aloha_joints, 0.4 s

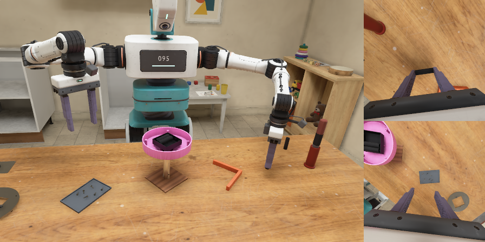R joints 101 54 -82 95 -82 107 7, 469 -301 268, 0 0 -100, 59 -81 0, 68. L joints 81 66 -92 91 86 -80 -97, 469 405 65, 1 -1 -100, 85 -53 1, 60. Torso joints 332. Base. Camera 1258 -123 655, -88 17 -44, 17 98 4
[1.420, 1.154, -1.599, 1.595, 1.507, -1.400, -1.685, 0.47, 1.765, 0.939, -1.423, 1.650, -1.426, 1.861, 0.115, 0.53, 0.332, 0.000, 0.000, 0.000]

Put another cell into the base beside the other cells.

[1.486, 1.057, -1.543, 1.725, 1.526, -1.529, -1.535, 0.39, 1.754, 0.944, -1.427, 1.659, -1.432, 1.848, 0.117, 0.53, 0.338, 0.000, 0.000, 0.000]
